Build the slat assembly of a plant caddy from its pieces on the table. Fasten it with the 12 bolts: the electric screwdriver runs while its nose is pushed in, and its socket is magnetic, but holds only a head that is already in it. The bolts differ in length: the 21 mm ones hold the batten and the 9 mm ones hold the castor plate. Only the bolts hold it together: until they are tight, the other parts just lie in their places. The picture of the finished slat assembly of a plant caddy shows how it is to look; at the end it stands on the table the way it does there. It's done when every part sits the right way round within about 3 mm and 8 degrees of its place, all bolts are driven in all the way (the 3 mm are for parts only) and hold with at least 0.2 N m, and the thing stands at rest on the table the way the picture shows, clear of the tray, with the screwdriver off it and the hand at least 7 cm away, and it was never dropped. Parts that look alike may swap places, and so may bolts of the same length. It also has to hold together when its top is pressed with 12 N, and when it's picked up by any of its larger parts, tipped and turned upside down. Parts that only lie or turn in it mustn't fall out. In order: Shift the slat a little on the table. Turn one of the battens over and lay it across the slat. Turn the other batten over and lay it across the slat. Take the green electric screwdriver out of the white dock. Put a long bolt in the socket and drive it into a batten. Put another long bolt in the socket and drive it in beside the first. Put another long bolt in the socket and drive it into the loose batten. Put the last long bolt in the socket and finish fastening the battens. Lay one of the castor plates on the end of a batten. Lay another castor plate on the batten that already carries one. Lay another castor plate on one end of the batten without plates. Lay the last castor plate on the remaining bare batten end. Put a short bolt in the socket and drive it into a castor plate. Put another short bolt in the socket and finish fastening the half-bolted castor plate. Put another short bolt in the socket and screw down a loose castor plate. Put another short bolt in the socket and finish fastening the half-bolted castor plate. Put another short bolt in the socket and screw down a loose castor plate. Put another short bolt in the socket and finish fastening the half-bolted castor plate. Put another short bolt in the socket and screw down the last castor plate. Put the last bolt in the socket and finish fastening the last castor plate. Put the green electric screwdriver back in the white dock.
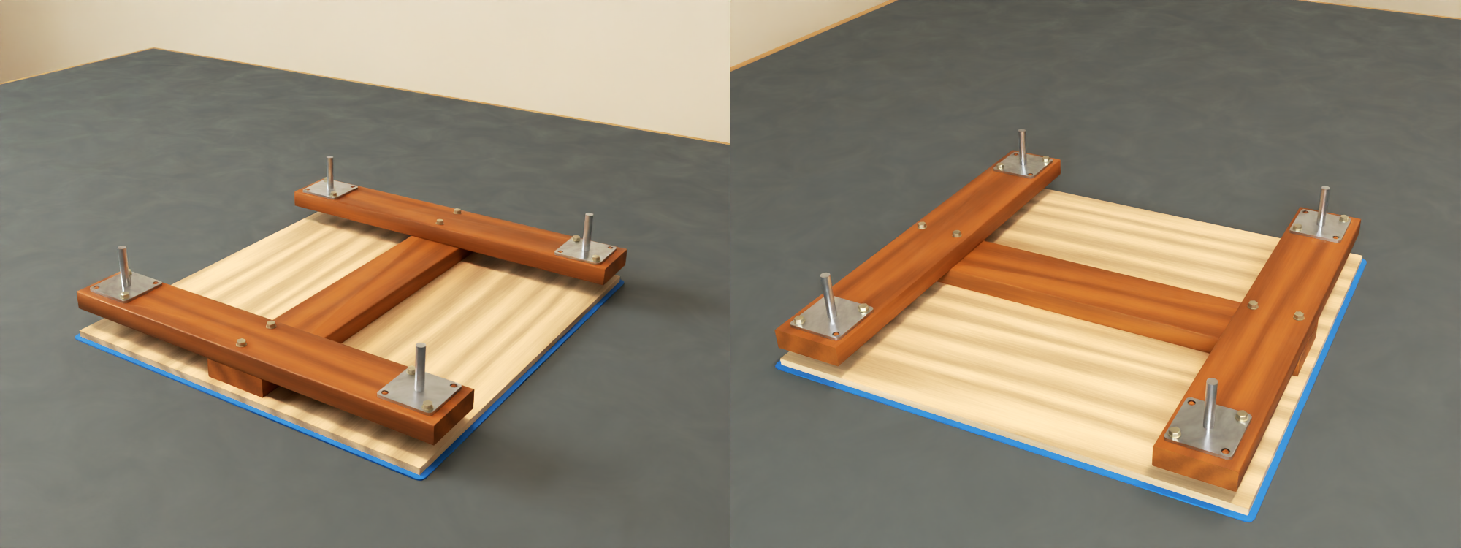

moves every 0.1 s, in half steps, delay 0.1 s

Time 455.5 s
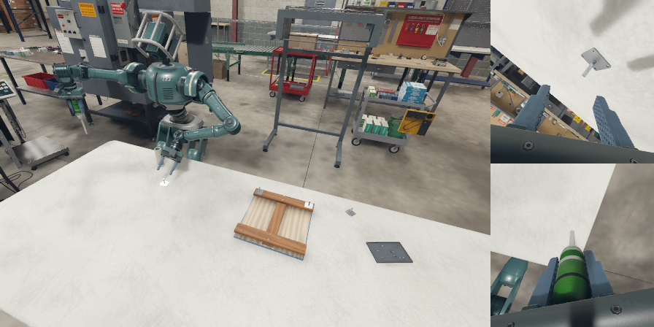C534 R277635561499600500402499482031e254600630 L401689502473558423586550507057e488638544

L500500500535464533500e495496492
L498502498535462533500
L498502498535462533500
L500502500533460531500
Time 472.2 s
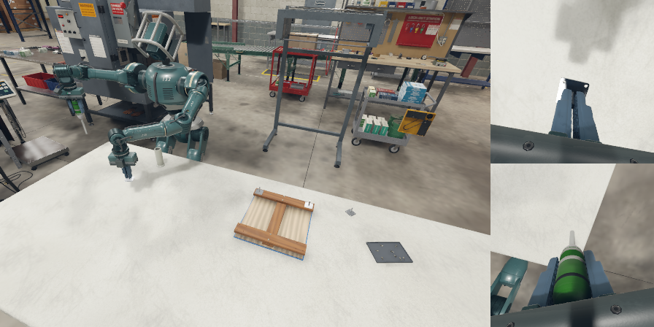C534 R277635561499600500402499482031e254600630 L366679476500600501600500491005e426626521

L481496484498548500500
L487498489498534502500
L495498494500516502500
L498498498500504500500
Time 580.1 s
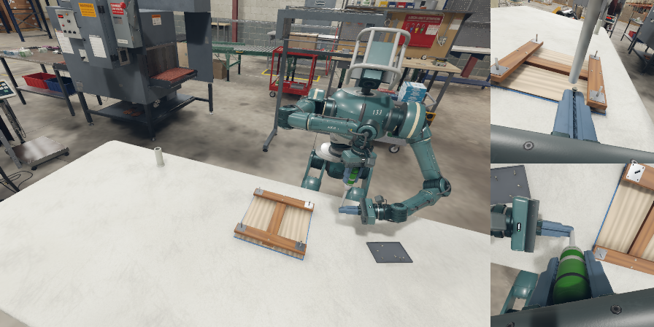C534 R608639431499600499401499483031e548594476 L607678431407524527527499596002e723663456

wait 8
R500500502
R501504506
R501506508
R499506506
R500506504
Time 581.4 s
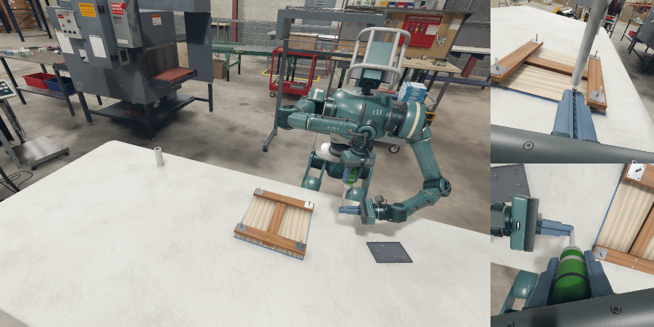C534 R608640432499600499401499483031e547595476 L607678431407524527527499596002e723663456

R500506502
R500504500
hold
hold
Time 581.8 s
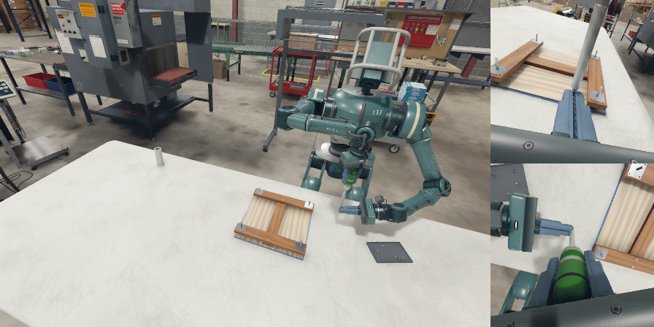C534 R608641432499600499401499483031e547596476 L607678431407524527527499596002e723663456

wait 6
R502500502
R502502502
hold
hold
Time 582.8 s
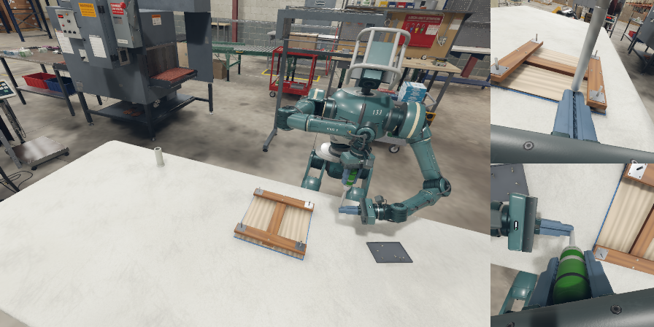C534 R608642432499600498401498483031e547596476 L607678431407524527527499596002e723663456

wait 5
R500500500500508498500
R500500500500528498500
R502500500502542500500
R502500500502546500500e504490500
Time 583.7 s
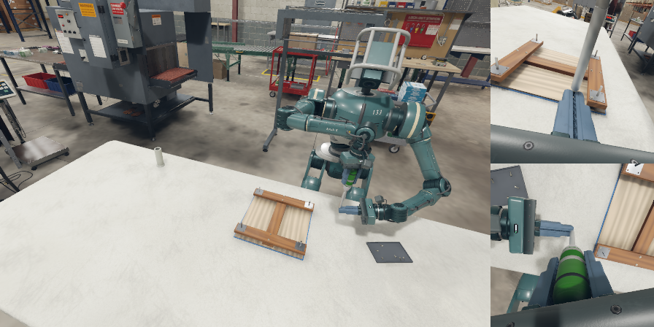C534 R608642432499600499400499497031e547596476 L607678431407524527527500596002e723663456

R502498500500546500500 L500500500
R500498500500546498500
R500498500500546498500
R502500500500548498500
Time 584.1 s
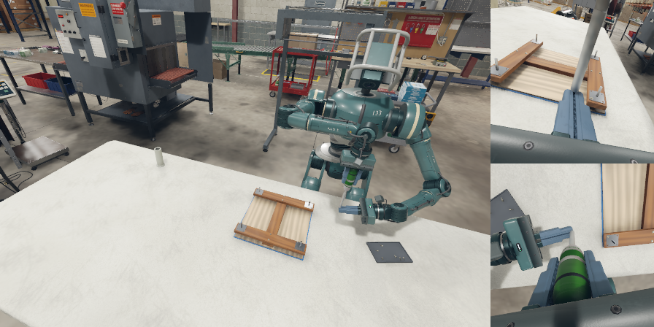C534 R608642432498600499405499532031e548594476 L607678431407523527527500596001e723663456

R502498500500546500500
R502498500500546500500
R500498500500546498500
R500500500500546498500
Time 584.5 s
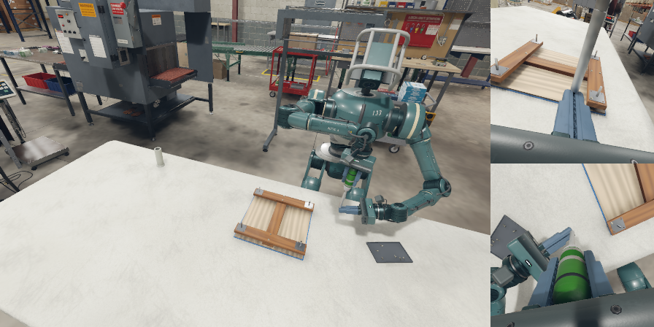C534 R609642432498600500423498564031e548594476 L607678431407523527527500596001e723663456

R500500500502538498500e500492500
hold
R502500500500504500500
hold
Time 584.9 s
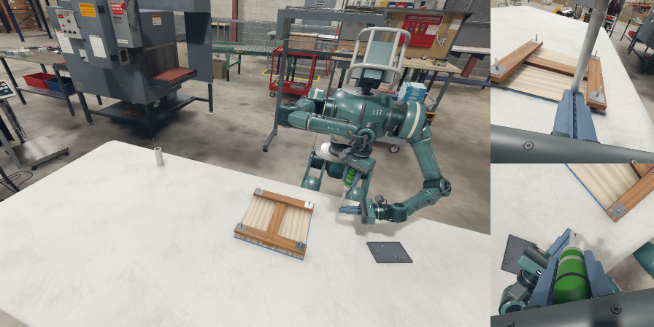C534 R608642432499600501438499579031e548593476 L607678431407524527527499596002e723663456

hold
hold
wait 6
L500500500500500500514
L500500500500500500507
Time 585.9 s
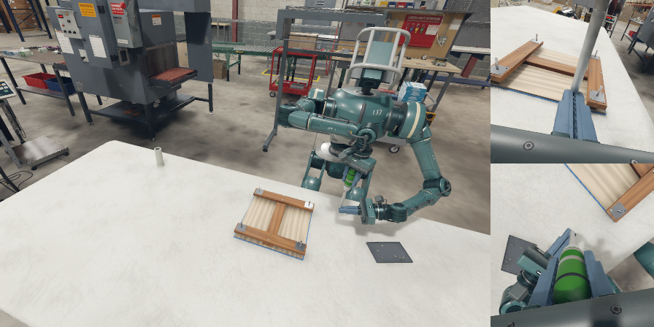C534 R609642431498600501439498579031e548593476 L607678431407524527527500596002e723663456

hold
hold
R498496504500496500500 L506498499
R491488513500488500500 L525494492
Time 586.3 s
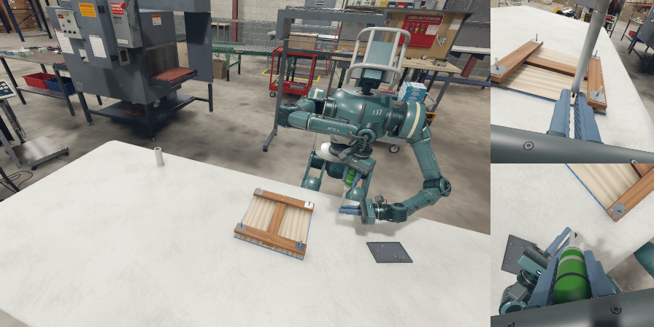C534 R609642432499600501438499579031e548593476 L608678431407524527527500596007e723663456

R480488524500476500500 L541492485504498494500
R466498541500460500500 L548496478516492481500
R457508553500450500500 L546500474527486468500
R453512554500444500500 L543504472531482461500
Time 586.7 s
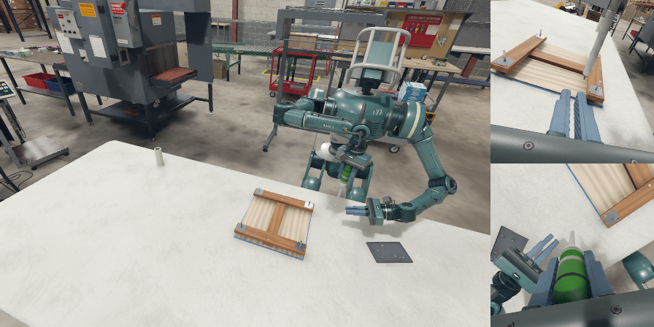C534 R603641439499600500421499562031e539594482 L617677428408531525522489597007e731656454

R453514554502444500500 L539508471534480457500e523444464
R455516556502444500500 L539510469534480457500
R455514556500444500500 L539510469534476457500
R455514556500444502500e455510554 L541512469532470457500
